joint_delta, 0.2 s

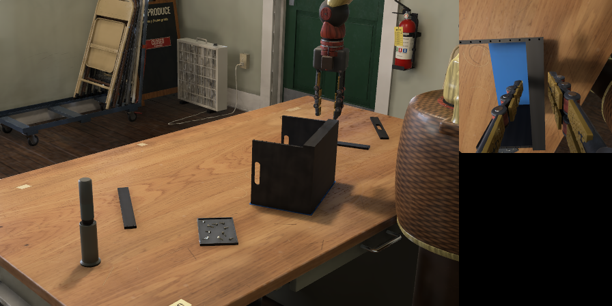R joints -2 8 38 110 -1 23 -110, 464 17 251, 0 -1 -100, -92 -39 0, 42. Torso joints 376. Base. Camera -638 1502 778, 67 -66 -34, -70 -71 1

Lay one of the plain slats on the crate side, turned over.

R506507495489499510514499
